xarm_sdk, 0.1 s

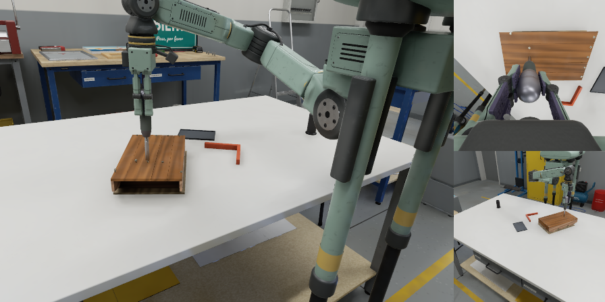R 599 321 228, 0 1 -100, 87 -49 0, 33. Base. Camera -174 598 460, 75 -53 -40, -56 -83 5
arm.set_servo_cartesian([598.6, 321.0, 228.0, -179.9, -0.3, 60.8])
arm.set_gripper_position(235)
base.move(0.0, 0.0, 0.0)

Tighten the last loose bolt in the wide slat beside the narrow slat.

arm.set_servo_cartesian([598.7, 321.0, 225.0, -179.9, -0.2, 60.8])
arm.set_gripper_position(106)
base.move(0.0, 0.2, 0.0)
